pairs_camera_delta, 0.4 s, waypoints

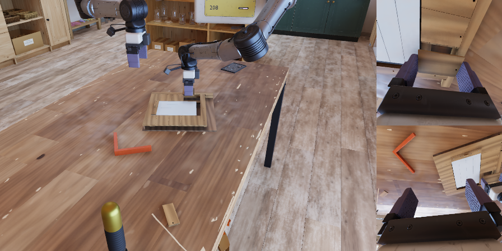R -184 -243 1115, 0 86 50, 14 -50 86, 94. L 2 -170 1412, -1 86 52, 2 -52 86, 76. Base. Camera 650, 0 -86 -51

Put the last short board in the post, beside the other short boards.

R: position x=+0 y=+0 z=+0 rotation rx=+0.2 ry=+0.0 rz=-0.3 | L: position x=+1 y=+22 z=+9 grip=-3 | base forward=+1 left=+0 turn_left=+0.0
